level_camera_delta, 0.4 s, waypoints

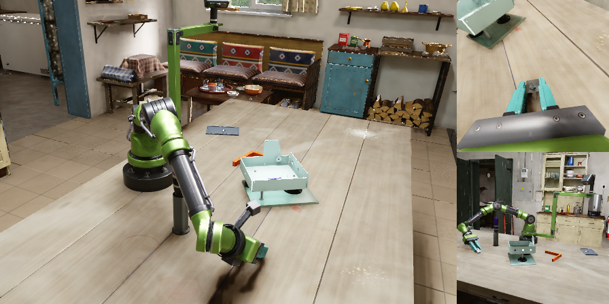R 89 572 714, 50 61 62, 78 0 -63, 26. Camera 1361, 2 41 91, 100 -4 0

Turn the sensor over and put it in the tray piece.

R505472509496499500495
